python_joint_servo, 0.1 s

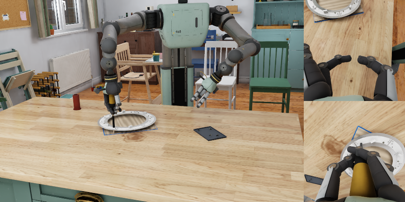R joints 84 50 -98 49 -74 8 -120, 613 -514 115, 6 5 -100, -86 -50 -8, 21, tips 0 -2 143, 23 -7 141, 0 37 147, -23 -10 140. L joints 57 19 -67 76 -71 6 116, 498 -71 99, -24 -65 -72, -94 34 0, 13, tips 0 16 128, 23 -103 129, 0 -14 130, -23 -102 129. Torso joints 756. Base. Camera 2193 -628 622, -94 18 -28, 20 98 -4
right.servo_j([1.465, 0.874, -1.702, 0.857, -1.295, 0.139, -2.092])
right.gripper.move(0.021)
right.move_thumb(0.000, -0.002, 0.143)
right.move_index(0.023, -0.007, 0.141)
right.move_middle(0.000, 0.037, 0.147)
right.move_ring(-0.023, -0.010, 0.140)
left.servo_j([0.998, 0.337, -1.169, 1.322, -1.245, 0.110, 2.017])
left.gripper.move(0.013)
left.move_thumb(0.000, 0.016, 0.128)
left.move_index(0.023, -0.103, 0.129)
left.move_middle(0.000, -0.014, 0.130)
left.move_ring(-0.023, -0.102, 0.129)
torso.move(0.756)
base.move(0.000, 0.000, 0.000)

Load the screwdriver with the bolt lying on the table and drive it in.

right.servo_j([1.456, 0.872, -1.705, 0.853, -1.289, 0.138, -2.092])
right.gripper.move(0.006)
right.move_thumb(0.000, 0.014, 0.134)
right.move_index(0.023, -0.006, 0.142)
right.move_middle(0.000, 0.008, 0.139)
left.servo_j([0.999, 0.335, -1.169, 1.319, -1.246, 0.111, 2.017])
left.move_index(0.023, -0.102, 0.129)
base.move(0.000, 0.000, -0.001)
